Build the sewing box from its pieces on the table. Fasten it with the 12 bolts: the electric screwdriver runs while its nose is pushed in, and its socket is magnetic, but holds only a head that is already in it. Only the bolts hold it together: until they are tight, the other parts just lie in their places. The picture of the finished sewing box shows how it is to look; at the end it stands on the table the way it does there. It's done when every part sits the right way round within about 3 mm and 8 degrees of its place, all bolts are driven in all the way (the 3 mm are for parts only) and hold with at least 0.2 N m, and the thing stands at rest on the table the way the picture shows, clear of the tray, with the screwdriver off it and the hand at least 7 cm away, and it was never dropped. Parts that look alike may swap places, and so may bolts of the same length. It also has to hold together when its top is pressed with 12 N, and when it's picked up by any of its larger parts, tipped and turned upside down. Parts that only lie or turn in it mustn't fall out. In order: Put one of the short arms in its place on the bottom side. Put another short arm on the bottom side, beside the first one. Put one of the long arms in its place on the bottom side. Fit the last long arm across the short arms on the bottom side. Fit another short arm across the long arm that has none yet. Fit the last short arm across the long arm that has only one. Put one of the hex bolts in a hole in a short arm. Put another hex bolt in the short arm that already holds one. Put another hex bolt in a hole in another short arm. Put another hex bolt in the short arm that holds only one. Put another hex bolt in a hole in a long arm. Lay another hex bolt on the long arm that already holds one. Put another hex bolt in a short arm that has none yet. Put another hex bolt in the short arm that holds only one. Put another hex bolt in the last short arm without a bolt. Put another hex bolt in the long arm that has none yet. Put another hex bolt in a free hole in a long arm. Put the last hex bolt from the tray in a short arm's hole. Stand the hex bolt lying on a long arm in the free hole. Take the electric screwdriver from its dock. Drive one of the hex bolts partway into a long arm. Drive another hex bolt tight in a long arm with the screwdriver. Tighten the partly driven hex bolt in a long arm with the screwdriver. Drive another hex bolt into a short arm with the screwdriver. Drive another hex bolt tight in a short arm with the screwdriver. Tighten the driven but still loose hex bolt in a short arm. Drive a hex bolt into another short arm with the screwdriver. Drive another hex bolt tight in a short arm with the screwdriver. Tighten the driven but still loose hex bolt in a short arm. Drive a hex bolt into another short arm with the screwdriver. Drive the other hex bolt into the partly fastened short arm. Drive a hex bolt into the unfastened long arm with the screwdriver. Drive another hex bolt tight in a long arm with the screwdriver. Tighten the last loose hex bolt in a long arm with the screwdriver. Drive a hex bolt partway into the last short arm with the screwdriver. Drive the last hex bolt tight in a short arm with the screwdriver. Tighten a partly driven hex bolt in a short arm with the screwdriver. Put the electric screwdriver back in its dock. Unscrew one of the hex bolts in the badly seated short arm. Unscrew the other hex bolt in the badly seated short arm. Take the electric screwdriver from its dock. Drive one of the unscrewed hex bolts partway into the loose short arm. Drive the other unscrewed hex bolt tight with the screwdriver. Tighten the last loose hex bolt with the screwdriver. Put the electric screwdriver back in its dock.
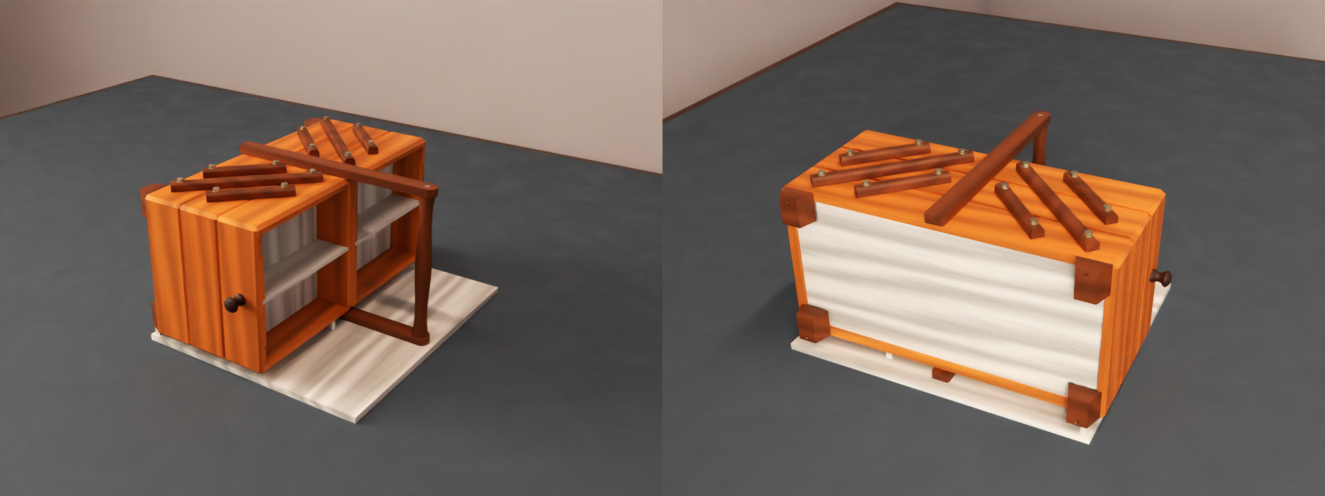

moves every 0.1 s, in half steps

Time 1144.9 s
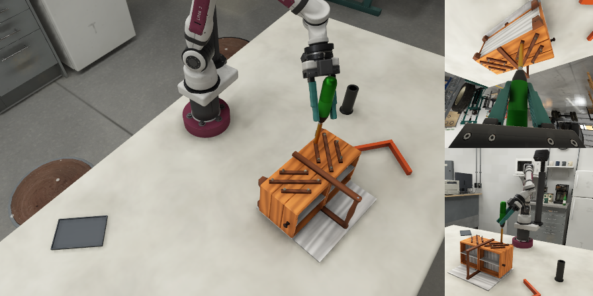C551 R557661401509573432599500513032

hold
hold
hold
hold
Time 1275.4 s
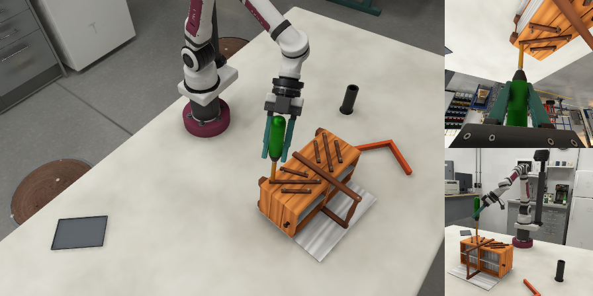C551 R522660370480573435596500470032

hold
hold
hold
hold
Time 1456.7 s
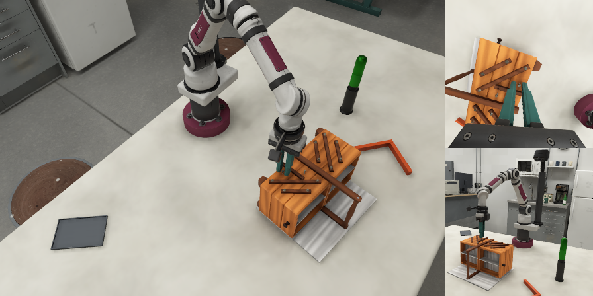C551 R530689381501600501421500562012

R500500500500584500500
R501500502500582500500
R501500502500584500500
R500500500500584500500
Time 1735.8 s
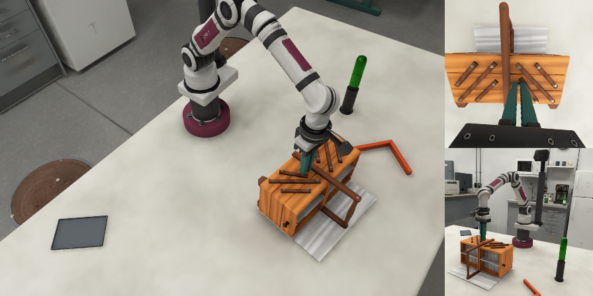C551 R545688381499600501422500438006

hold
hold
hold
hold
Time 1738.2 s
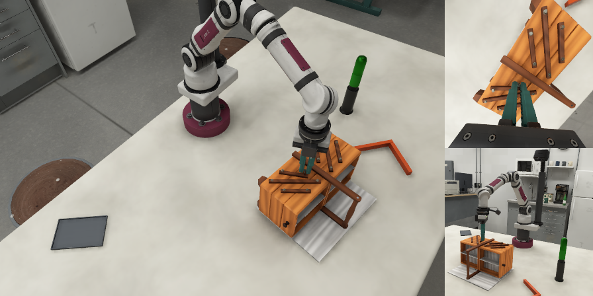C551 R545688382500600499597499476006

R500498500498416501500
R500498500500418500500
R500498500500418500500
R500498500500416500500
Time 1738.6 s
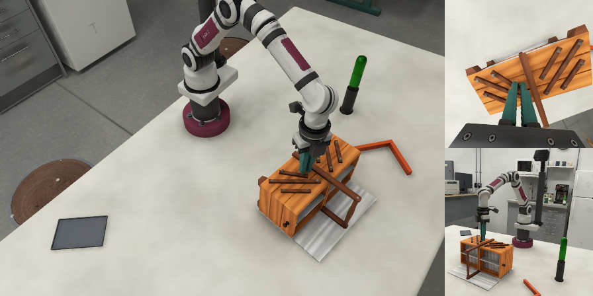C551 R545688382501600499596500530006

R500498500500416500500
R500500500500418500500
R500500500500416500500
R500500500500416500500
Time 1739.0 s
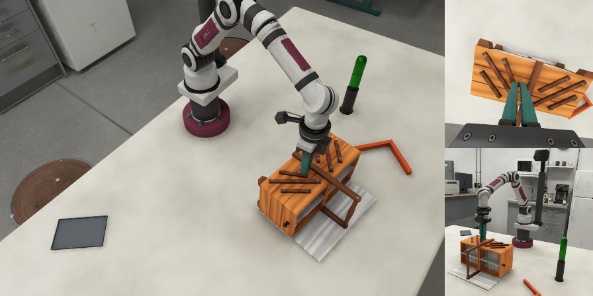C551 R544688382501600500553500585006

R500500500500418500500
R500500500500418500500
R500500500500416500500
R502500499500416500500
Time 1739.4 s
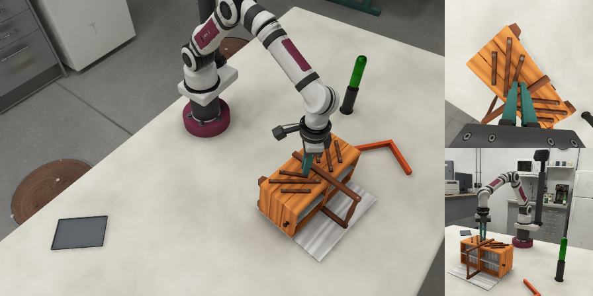C551 R544688381501600501494499600006

R503500500499418498500
R502500499499418498500
R502500499499416498500
R503502500499416498500
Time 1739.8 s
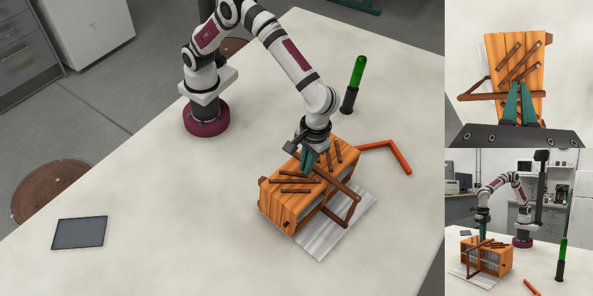C551 R544688381500600501438499578006

R501502502499416498500
R501502502500416500500
R500502500500418500500
R500502500502418499500
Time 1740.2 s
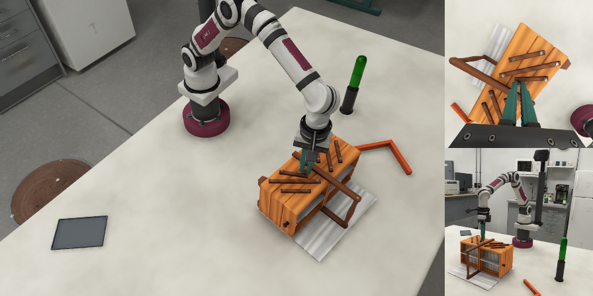C551 R544688381499600501404499527006

R500502500502430499500
R500502500500462500500
hold
hold
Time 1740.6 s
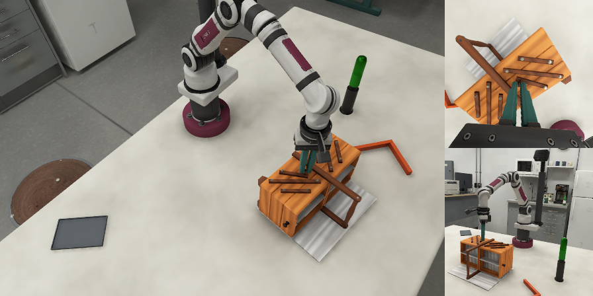C551 R544688381499600501400499503006

R500502500500500500500
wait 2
R500502500500502500515
R500502500500502500506
hold
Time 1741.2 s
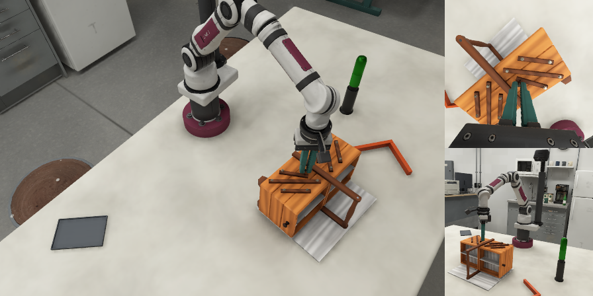C551 R544688381499600501400499503006

hold
hold
hold
hold
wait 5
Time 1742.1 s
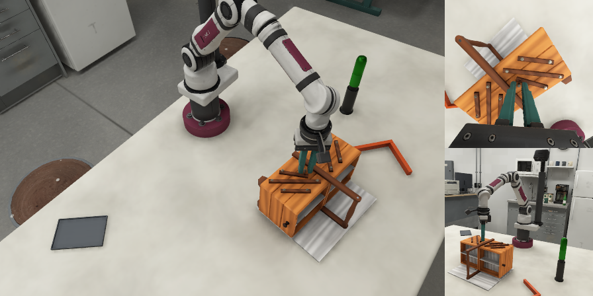C551 R544689381499600501400499503012

R500500500500512500500
R500500500500544500500
R500500500500572500500
R500500500500582500500
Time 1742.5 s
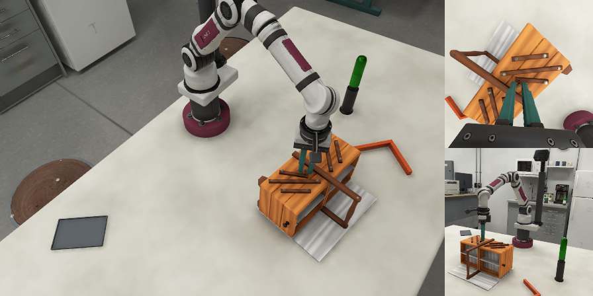C551 R544689381500600501405499532012

R500500500500582500500
R500500500500582500500
R500500500500584500500
R500500500500584500500
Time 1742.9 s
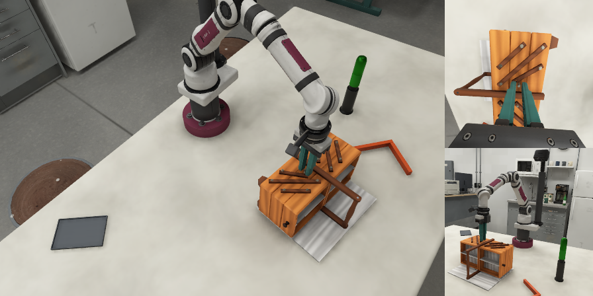C551 R544689381501600501441500581012

R500500500500584500500
R500500500500582500500
R500500500501582502500
R500500500501584502500
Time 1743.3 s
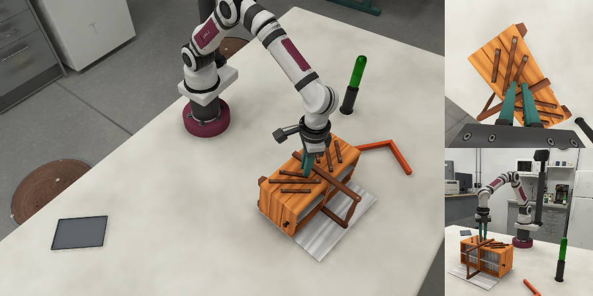C551 R544689381501600500499500600012

R501500502500582500500
R501500502500582500500
R500500500500584500500
R498500501500584500500
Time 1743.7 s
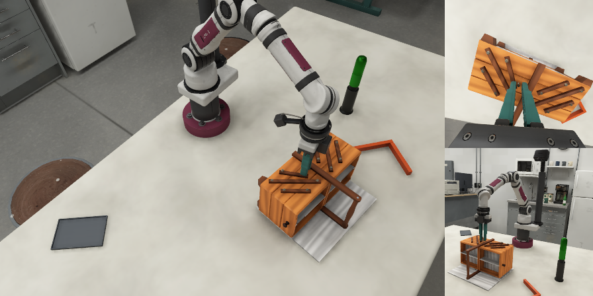C551 R545689382501600499557500582012

R498500501500584500500
R500500500500584500500
R500500500500582500500
R500498500500582500500
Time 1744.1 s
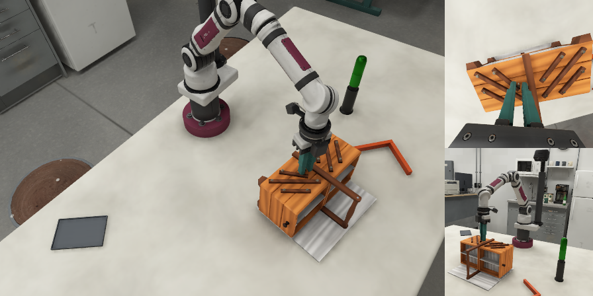C551 R545689382500600498594500534012

R500498500500584500500
R502500499500584500500
R500500500502582499500
R501500502502582499500
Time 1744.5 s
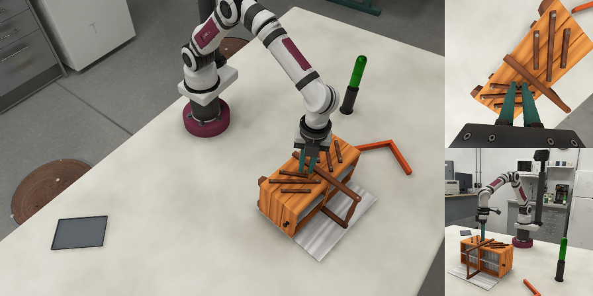C551 R545688382500600499596500473012

R501500502500584500500
R500500500500584500500
R499500498500582500500
R499500498500582500500
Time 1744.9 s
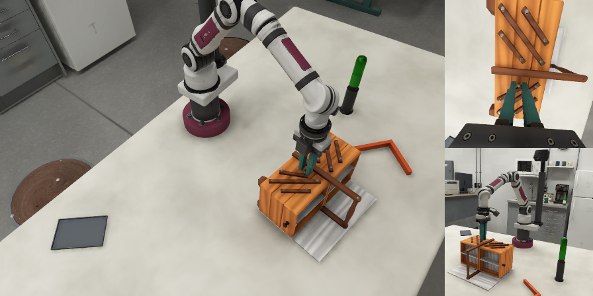C551 R545688381499600499562500422012

R500500500500582500500
R500500500500584500500
R500500500500584500500
R500500500500582500500
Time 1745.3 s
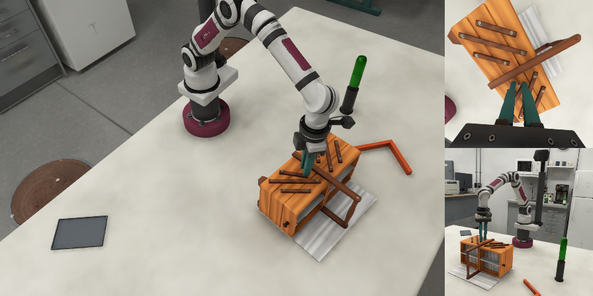C551 R545688381499600500513500401012

R500500500500582500500
R500500500500582500500
R500498500500584500500
R500498500498584501500
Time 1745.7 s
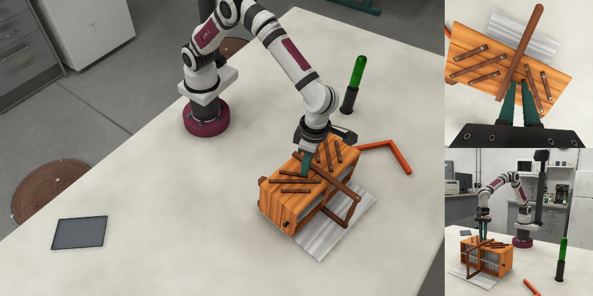C551 R545688381499600500446500416012

R500500500498570501500
R500500500500538500500
R500500500
R500500500500502500500
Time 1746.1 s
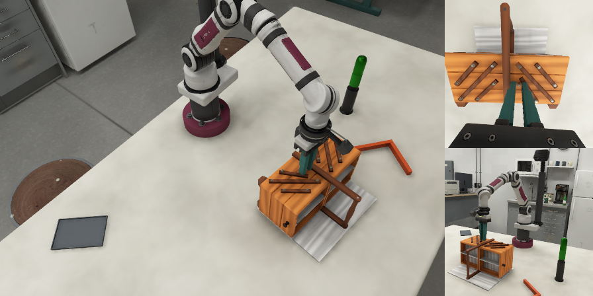C551 R545688381499600500422499437012

hold
hold
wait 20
R500502500
hold
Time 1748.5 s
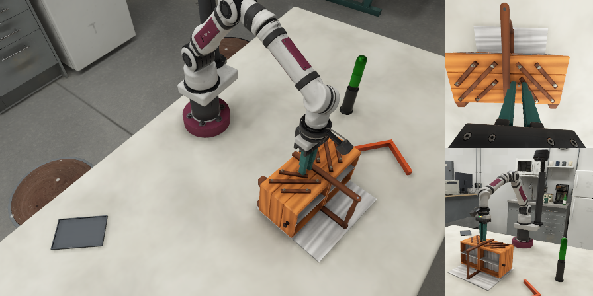C551 R545688381499600500422499438012

R499502498
hold
R500500500
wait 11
R500500500500500500494
hold
hold
hold
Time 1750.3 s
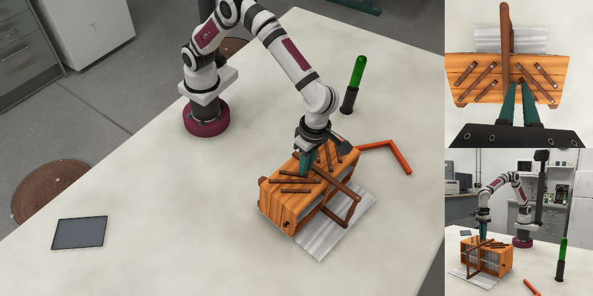C551 R545689381499600500422499438012

hold
hold
hold
R500500500500500500497
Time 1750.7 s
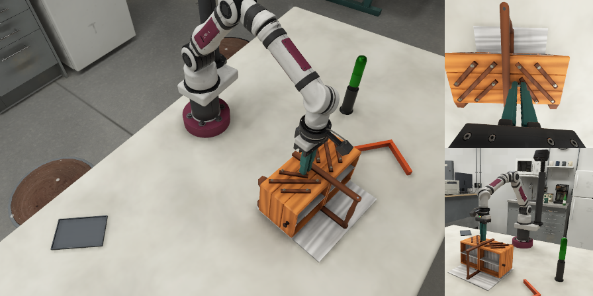C551 R545689381499600500422499438006

hold
hold
hold
hold
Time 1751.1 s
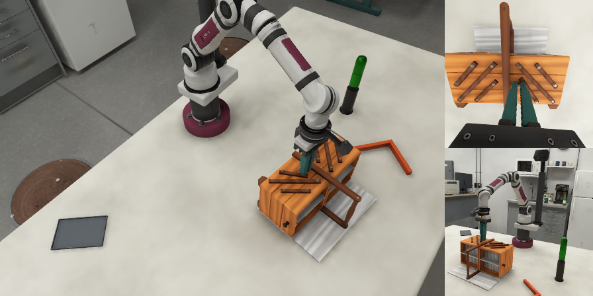C551 R545689381499600500422499438006

hold
hold
hold
hold
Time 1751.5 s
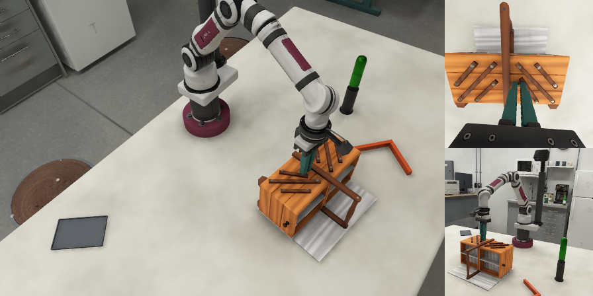C551 R545689381499600500422499438006

R500500500500484500500
R500500500500452500500
R500500500500426500500
R500500500500418500500
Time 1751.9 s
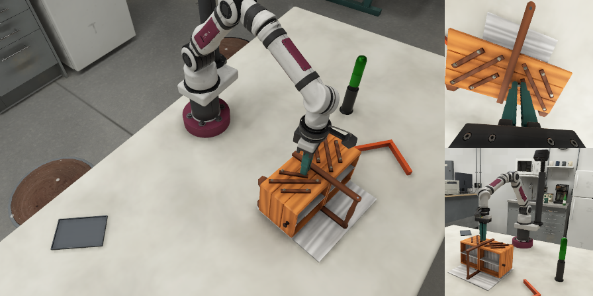C551 R545689381499600500451499413006

R500500500500416500500
R499500498500416500500
R500500500500416500500
R500500500500418500500
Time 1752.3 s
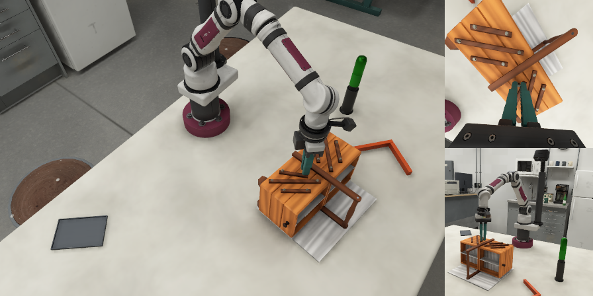C551 R545689381499600499512499401006

R500500500500418500500
R500500500500416500500
R500500500500416500500
R500500500500418500500
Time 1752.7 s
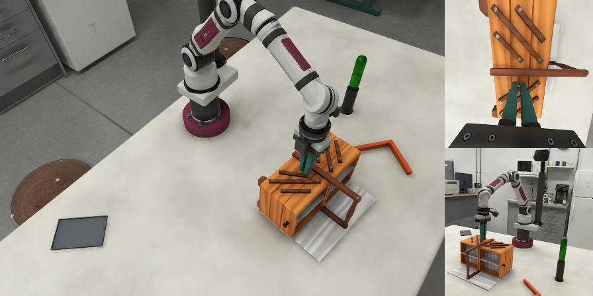C551 R545689381499600498562499421006

R500500500500418500500
R500500500500416500500
R500500500500418500500
R500500500500418500500
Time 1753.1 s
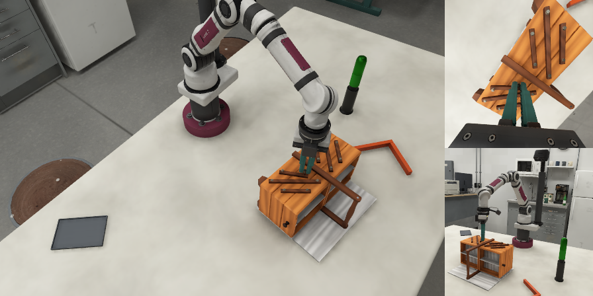C551 R545689382500600498598499479006

R500500500500418500500
R500500500500416500500
R500500500498416501500
R500500500498416501500
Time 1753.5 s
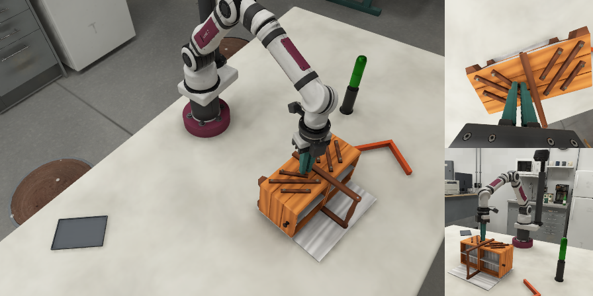C551 R545689382501600498592500540006

R500500500501416502500
R498500501501418502500
R498500501500418500500
R498500501500416500500
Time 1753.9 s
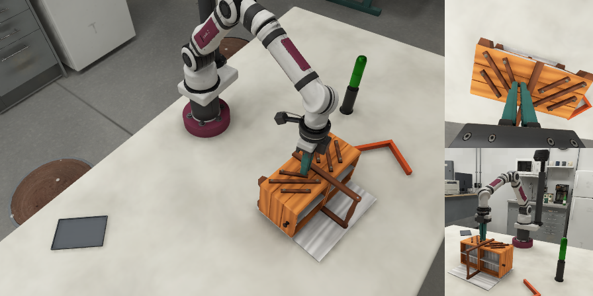C551 R544689382501600499552500586006

R498500501500416500500
R498500501500418500500
R498502501500418500500
R500502503501418502500
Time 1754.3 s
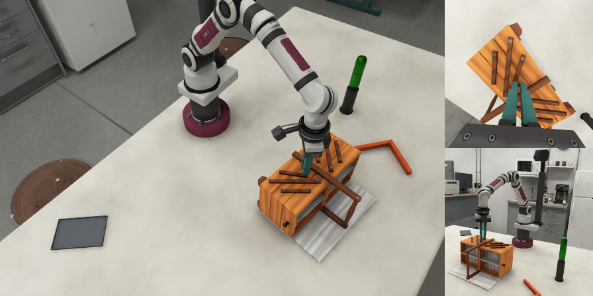C551 R544688381502600500492500600006

R500502503500418503500
R498500501500416500500
R498500501500416500500
R498500501500416500500
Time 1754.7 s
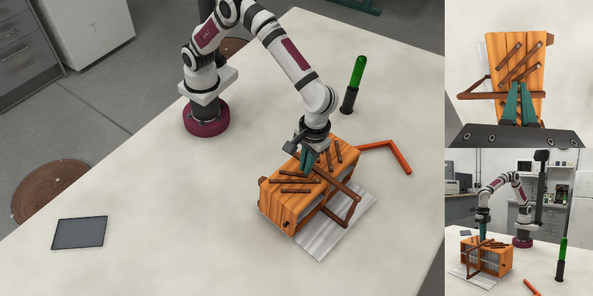C551 R544688381501600500436500577006

R500500500500416500500
R500500500501418502500
R500500500500418500500
R500500500500416500500
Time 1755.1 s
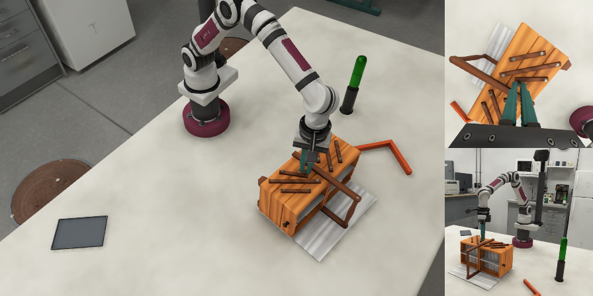C551 R544688381500600501403500525006

R500500500500432500500
R500500500500464500500
hold
hold
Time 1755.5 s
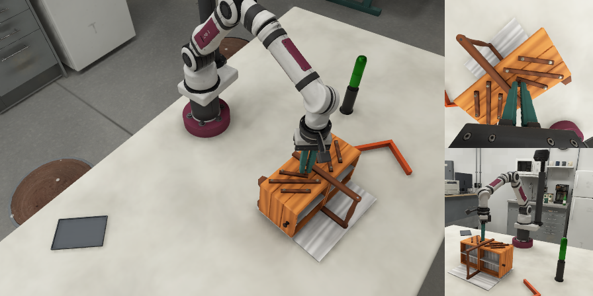C551 R544688381500600501400500501006

hold
R500500500500500500506
hold
hold
